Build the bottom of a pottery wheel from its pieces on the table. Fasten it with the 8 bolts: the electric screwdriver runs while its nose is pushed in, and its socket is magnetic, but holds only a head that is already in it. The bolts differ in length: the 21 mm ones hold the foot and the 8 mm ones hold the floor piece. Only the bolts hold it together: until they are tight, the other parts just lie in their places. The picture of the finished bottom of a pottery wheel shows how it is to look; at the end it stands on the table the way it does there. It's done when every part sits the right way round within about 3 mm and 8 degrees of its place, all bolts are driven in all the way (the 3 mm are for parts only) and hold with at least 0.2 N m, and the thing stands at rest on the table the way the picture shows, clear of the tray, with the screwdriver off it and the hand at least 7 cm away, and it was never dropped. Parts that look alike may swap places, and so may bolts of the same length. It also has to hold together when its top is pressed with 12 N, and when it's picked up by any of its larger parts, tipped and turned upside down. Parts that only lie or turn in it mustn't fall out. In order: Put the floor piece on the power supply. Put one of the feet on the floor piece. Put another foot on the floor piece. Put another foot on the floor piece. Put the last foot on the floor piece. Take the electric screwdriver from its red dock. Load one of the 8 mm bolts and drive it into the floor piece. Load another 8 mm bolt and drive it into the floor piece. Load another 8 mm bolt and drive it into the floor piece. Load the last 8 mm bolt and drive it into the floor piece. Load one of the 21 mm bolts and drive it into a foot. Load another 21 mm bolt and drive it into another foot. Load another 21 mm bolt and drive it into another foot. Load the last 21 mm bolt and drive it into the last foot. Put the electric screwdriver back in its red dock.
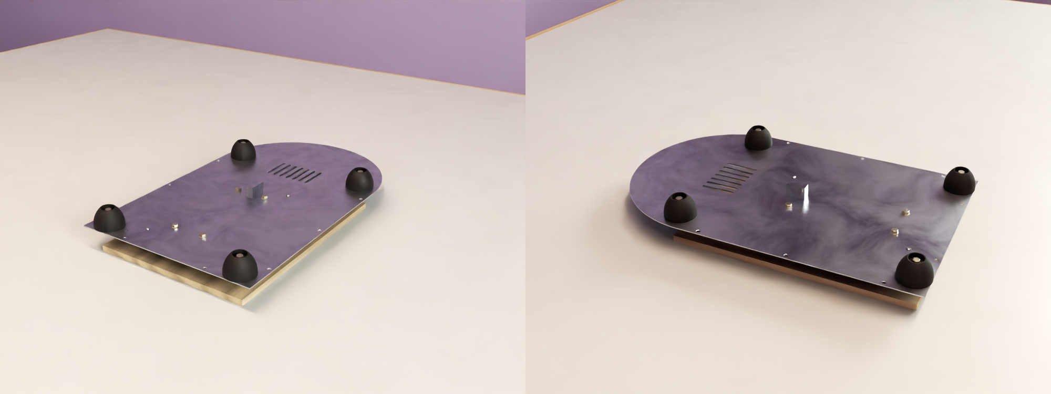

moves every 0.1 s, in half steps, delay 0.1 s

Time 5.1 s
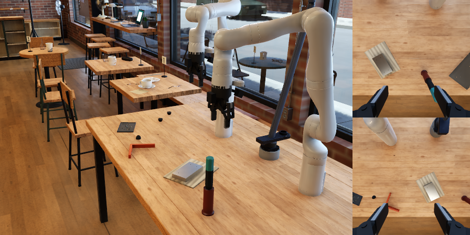C521 R520615661499600501544501410085e564530726 L538629570500600500544500410085e615533560

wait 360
R494504506500504500460 L503504493500496500460
R481512523500512500460 L508512474500484500460
R466522544500520500460 L516522453500470500460
R453530562500528500500 L523532434500456500460
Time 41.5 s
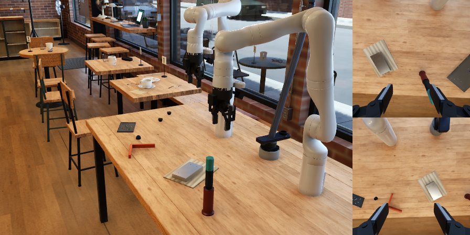C521 R518617664499600501539501408077e564530726 L539630566500600500551500414061e615533560

R443538572500534500477 L527538425500450500476
R439540580500536500500 L528540419500446500500
R441540583500536500500 L530538418500446500500
R444542584501536502500 L529538417500446500500
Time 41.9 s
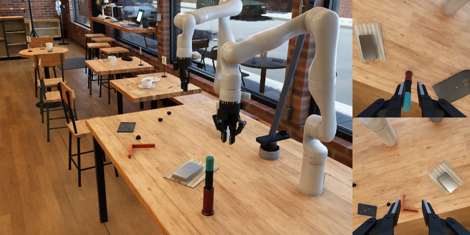C521 R506625680500600501515501401043e566530727 L545639550501600500579500438026e618533559

R447542586501538502500 L529540417501446502500
R451544589501538502500 L528542419498446501500
R457544590500538500500 L527540418498446501500
R462546591500536500500 L527540418500446500500
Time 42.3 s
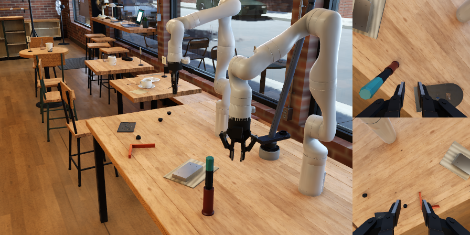C521 R496633696500600501491501400043e565530726 L550646535500600501595500470026e618533556

R466544594501536502500 L529542417500446500500
R470544596501538502500 L527540418498446501500
R477546596501538502500 L529540417498446501500
R481546596501536502500 L529538417498446501500
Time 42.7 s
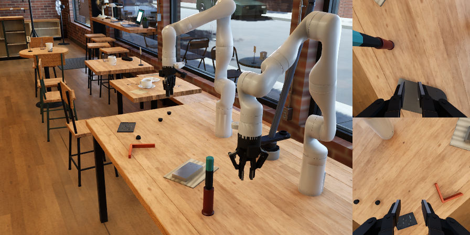C521 R488644718501600501461501408043e559530723 L557656515500600500599500515026e615535550

R484544597501536502500 L529540417500446500500
R488542599501538502500 L527540418500446500500
R493542600501538502500 L529540417498446501500
R496542601500536500500 L527538418498446501500
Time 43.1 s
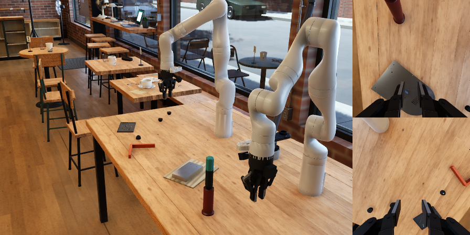C521 R485654739501600501437501422043e550531721 L563665497500600501585499553026e611539541

R499542602500536500500 L531540417500446500500
R501544600501538502500 L528542419500446500500
R502544599501538502500e428520516 L526544420498448501500
R502544599501536502500 L523546427498450501500
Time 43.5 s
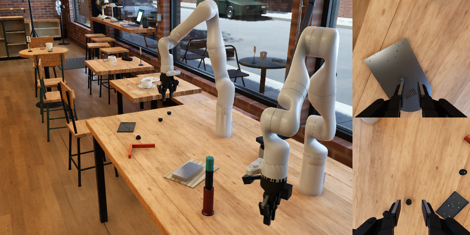C521 R485663761501600500418501442043e536534723 L569673480500600501557499582026e607545530

R501542600501536502500e439524554 L521548438498454501500
R503544601500538500500e451524573 L515548456500460500500
R503546601500538500500 L508546471499470498500
R502546599501536502500e455532577 L503540486497476499500
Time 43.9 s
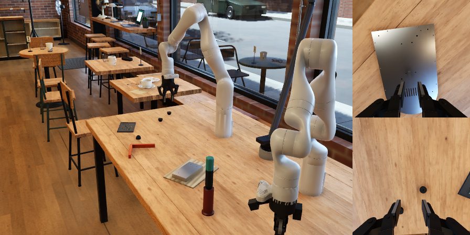C521 R486673782502600500406502467043e522539733 L573684468500600501528499596026e603552520

R503544597501534502500 L499526498498484501500
R501542586501534502500 L501512502
R500540573501530502500 L500502500
R500538561501524502500
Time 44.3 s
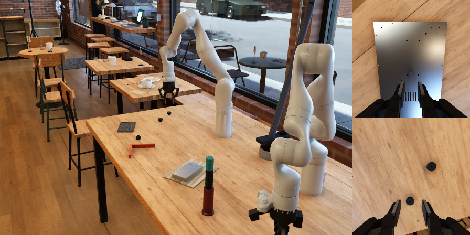C521 R486682802501600500400501492043e512547749 L573688467500600500519500598026e600555518

R501538544501520502500
R500536523500516500500
R498528508500510500500
R501514502
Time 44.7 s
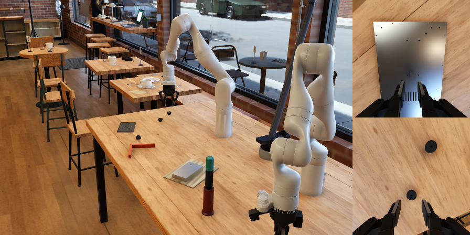C521 R487690810501600500400501506043e506554757 L573688467500600500519500598026e600555518

hold
hold
hold
hold
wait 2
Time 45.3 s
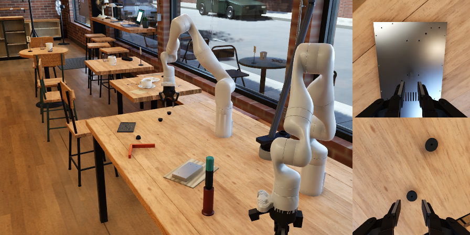C521 R487691810501600500400501507043e506555758 L573688467500600500519500598026e600555518

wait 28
L500502500
R498510501 L500512500
R498522504 L501526502
R499530503 L501536502
R499530503 L500536500
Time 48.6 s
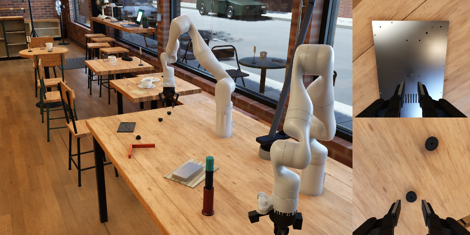C521 R486693810501600500400501506043e505556759 L573691467500600500519500598026e599556517

R501528502 L500532500
R501524502 L501526502
R500516500e503504512 L502518499
R500510500 L500512500
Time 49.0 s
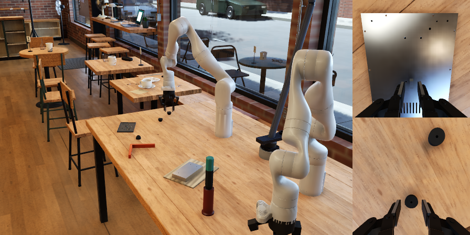C521 R486699811501600500400502506043e503559762 L573697467500600501519499598026e598560514

R500506500 L500508500
R500506500501500502460 L500504500
R500504500501500502460 L500504500
R503500501500500500460 L500504500
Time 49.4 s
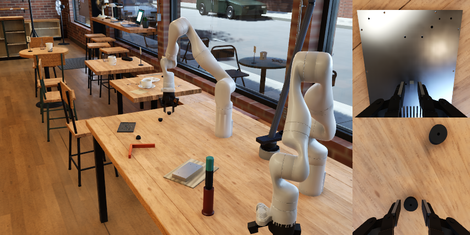C521 R486701811501600500400501506043e503559764 L573700467500600500519500598026e597561513

R500498500500500500460
R500500500
hold
L500498500500498500474
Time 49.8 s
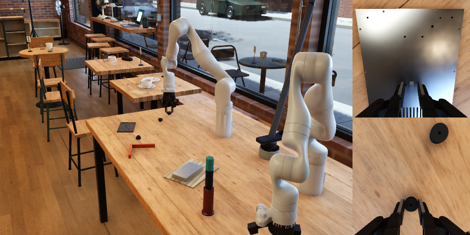C521 R486701811501600500400501507027e503559764 L573701467500600500519500598026e597561512

hold
hold
L500500500
hold
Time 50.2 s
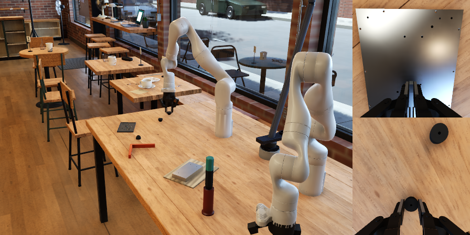C521 R486701811501600500400501507027e503559764 L573700467500600501518499598007e597561512

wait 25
L499498498
L499480498
L501454497
L498424497498496501500
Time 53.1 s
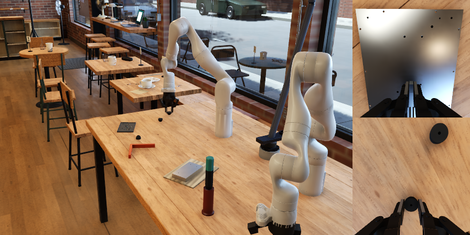C521 R486701811501600500400501507027e503559764 L573700467500600501519499598007e597561513

L499406498500492500500
L498400501500490500500
L500398500500488500500
L501400502500488500500
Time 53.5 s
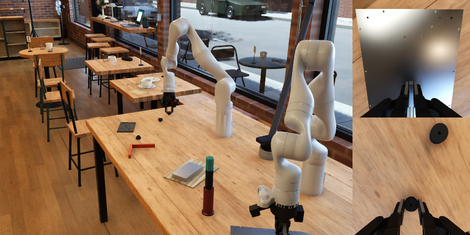C521 R486701811501600500400501507027e503559764 L573682467500600500514500599007e602552521

L500400500500488500500e513470541
L497400502500488500500
L494402506501488502500
L490404518500488500500
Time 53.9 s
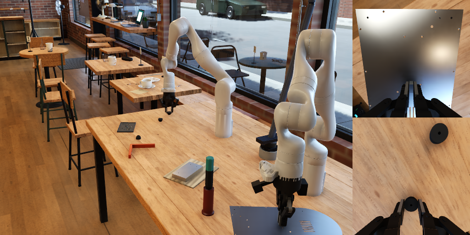C521 R486701811501600500400501507027e503559764 L573661467500600500504500600007e605546530

L480410533500488500500
L468424550500488500500
L464438560500488500500
L459454575500488500500
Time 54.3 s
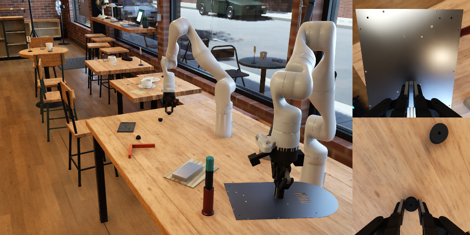C521 R486701811501600500400501507027e503559764 L570644473500600500496500600007e608541539

L456464581500488500500
L452476583500490500500
L451482584503490501500
L452490586503490501500
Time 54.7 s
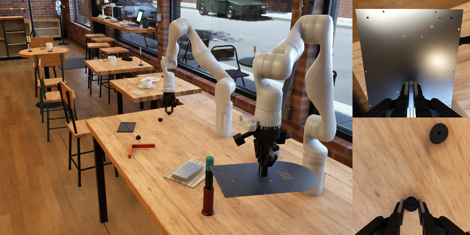C521 R486701811501600500400501507027e503559764 L560634490500600499485501599007e609537550

L452492586500488500500
L453496588500488500500
L454496589501490502500
L457498587501490502500
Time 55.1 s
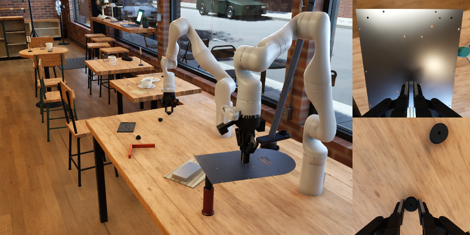C521 R486701811501600500400501507027e503559764 L550633509501600500476500597007e609535557

L457496587501490502500
L460498588500488500500
L464496590500488500500
L465496592500490500500
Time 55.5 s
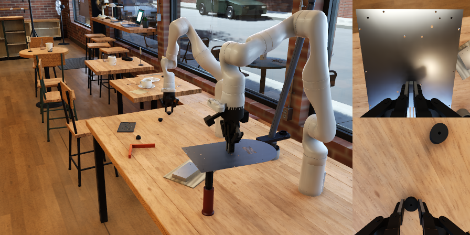C521 R486701811501600500400501507027e503559764 L541633528500600500468500595007e609535563

L465494592501490502500
L466496594501490502500
L469498594500488500500
L473498594500488500500
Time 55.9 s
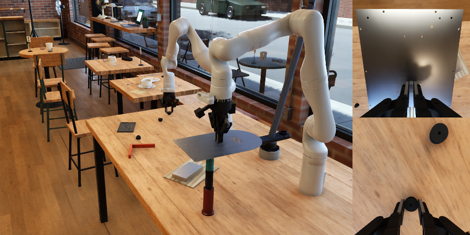C521 R486701811501600500400501507027e503559764 L534633548500600500460500591007e607534568

L476498595500490500500
L476496595501490502500
L477498596500488500500
L479500595500488500500
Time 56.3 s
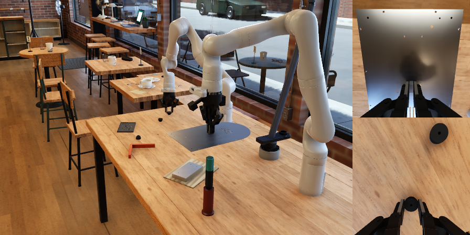C521 R486701811501600500400501507027e503559764 L529633568500600500451500587007e605535573

L480502597500490500500
L481504596501490502500
L481508596501488502500
L480514594501488502500
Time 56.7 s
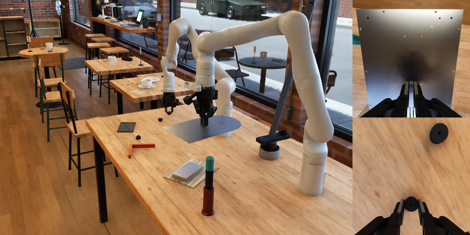C521 R486701811501600500400501507027e503559764 L525634589501600500444500583007e600537578

L482524593500488500500
L483536588500490500500
L484546580500490500500
L488564564500488500500
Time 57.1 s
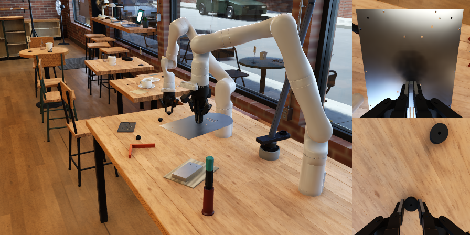C521 R486701811501600500400501507027e503559764 L521639608500600500436500577007e593540586

L491576550501488502500
L494586529501488502500
L497592514501488502500
L498594501500488500500
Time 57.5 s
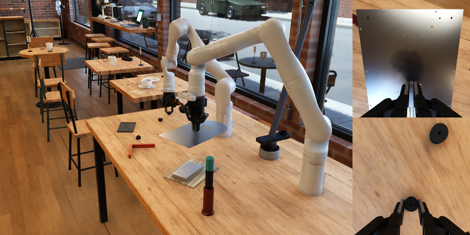C521 R486701811501600500400501507027e503559764 L519655620500600500429500571007e586545593

L502596499500488500500e466526525
L502592499500488500500
L503586498501490502500
L501572497501490502500
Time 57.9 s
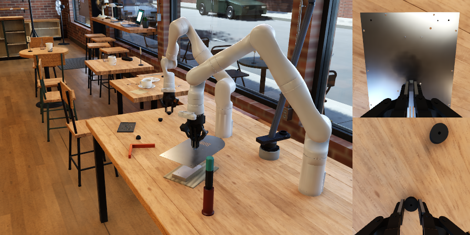C521 R486701811501600500400501507027e503559764 L518676620501600500423501564008e578551598

L501560497500492500500
L499544498498496501500
L500532500
L501516502
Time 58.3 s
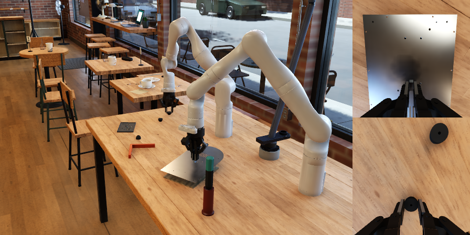C521 R486701811501600500400501507027e503559764 L519690620501600500420500560007e572556601

hold
hold
hold
hold
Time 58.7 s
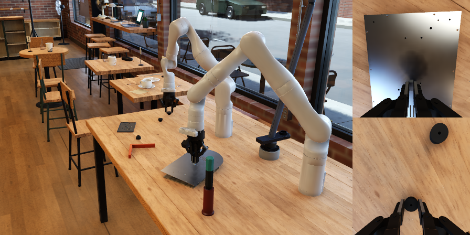C521 R486701811501600500400501507027e503559764 L519693620500600500420500560007e571557602

hold
L502506499499498498500
hold
L500502500
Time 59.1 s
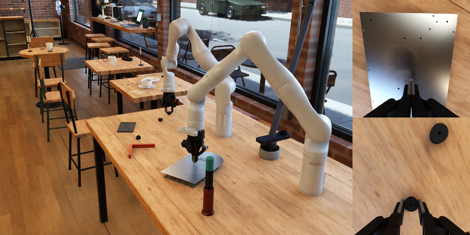C521 R486701811501600500400501507027e503559764 L519692620500600500419500559000e571557602

hold
hold
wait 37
L500496500503500501500
L500500500500500500500
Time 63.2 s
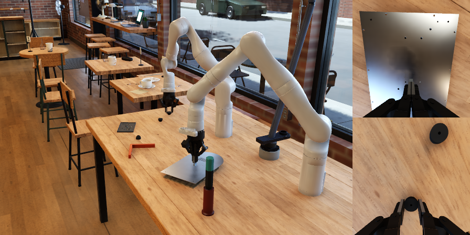C521 R486701811501600500400501507027e503559764 L519693620500600500419500559000e571557602

hold
hold
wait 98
L500500500500500500526
hold
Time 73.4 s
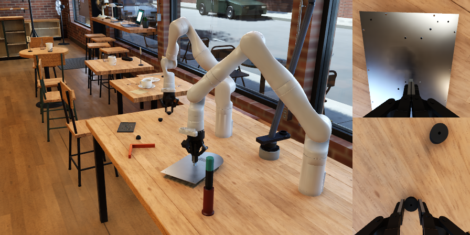C521 R486701811501600500400501507027e503559764 L519693620500600500419500559000e571557602

hold
hold
hold
hold
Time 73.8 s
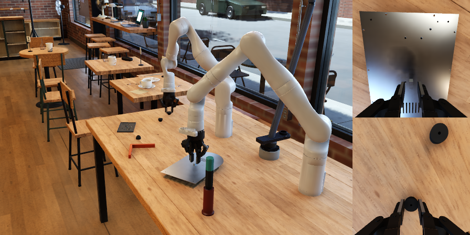C521 R486701811501600500400501507027e503559764 L519693620500600500419500559026e571557602

hold
L500504500
L501508502
L503512501
L501512502
L500508500
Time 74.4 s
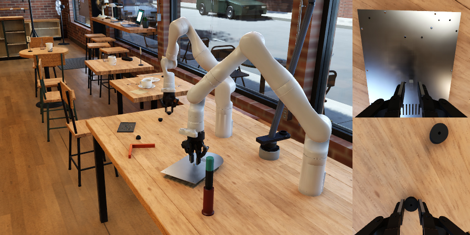C521 R486701811501600500400501507027e503559764 L519694620500600500419500559026e571558602

L500506500
hold
L500504500
L500502500500500500474
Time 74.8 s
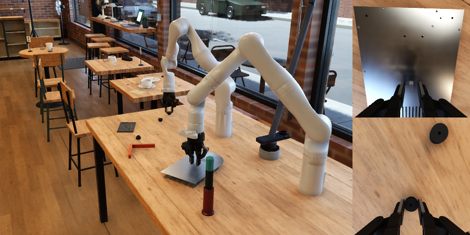C521 R486701811501600500400501507027e503559764 L519696620500600500419500559026e570558602

hold
hold
hold
hold
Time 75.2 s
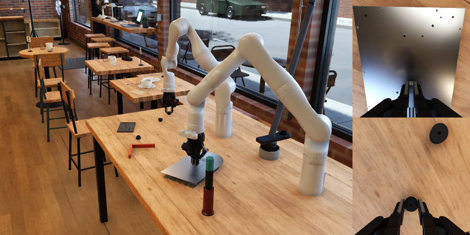C521 R486701811501600500400501507027e503559764 L519696620500600500419500559007e570559602

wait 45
L500496500
L500494500
L500490500
L498486501
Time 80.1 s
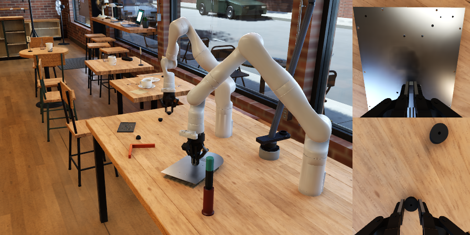C521 R486701811501600500400501507027e503559764 L519696620501600500419501559007e570559602

L496488500501500502500
L493492500503500501500
L494496499503500501500
L497500499
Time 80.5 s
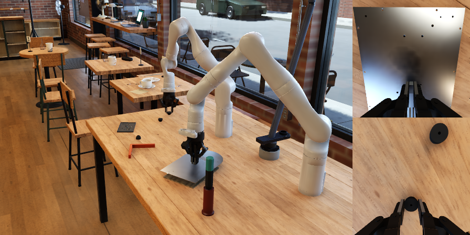C521 R486701811501600500400501507027e503559764 L518694620500600501419499559007e570558601

L500502500
L499502498
L500500500
L500500500
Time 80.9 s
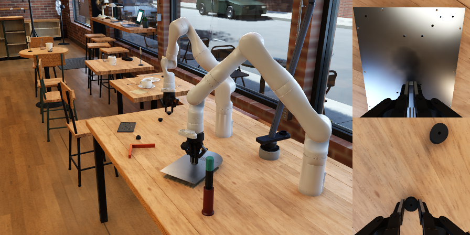C521 R486701811501600500400501507027e503559764 L518695620500600502419499559007e570558601

L500500500
hold
L500500500
hold
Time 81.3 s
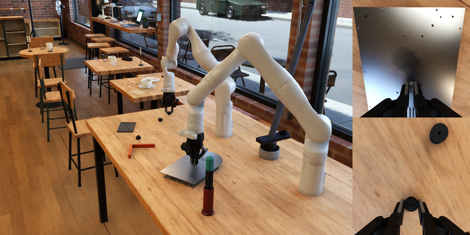C521 R486701811501600500400501507027e503559764 L518695620500600502419499559007e569558601

L502500499
L500500500
L500500500
L500500500
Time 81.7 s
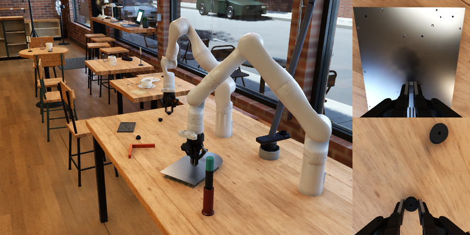C521 R486701811501600500400501507027e503559764 L518696620500600502419499559007e569559601

hold
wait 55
L500500500500500500519
hold
hold
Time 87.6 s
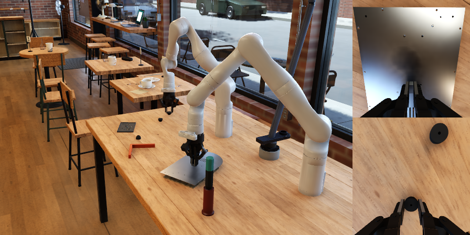C521 R486701811501600500400501507027e503559764 L518696620500600502419499559010e569559601

hold
hold
L500502500
R500488500 L500490500
R500464500 L500466500
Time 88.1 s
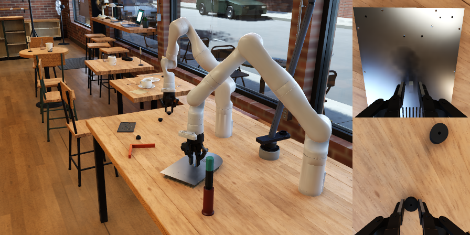C521 R486701811501600500400501507027e503559764 L518696620500600502419499559026e569559601

R496438493500502500500 L499448498501506502516
R490422476499508498500 L500450496502520503500
R481424453496512498500 L502454487504532502500
R471436433495514496500 L500450481508538505500
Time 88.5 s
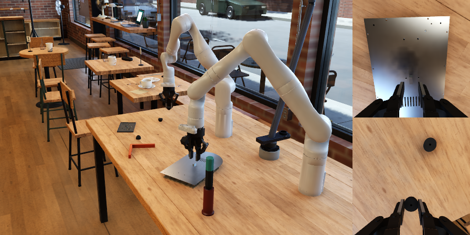C521 R486690808501600500400501509027e508553758 L518688620499600503423497564038e573554598

R466454418494514494500e500482434 L501448478511540507500
R461466409492512495500 L501452476512540509500e527470422
R461474406491512494500 L499456472513540510500e525476407
R461476406490514495500 L497456469514540515500e526480397
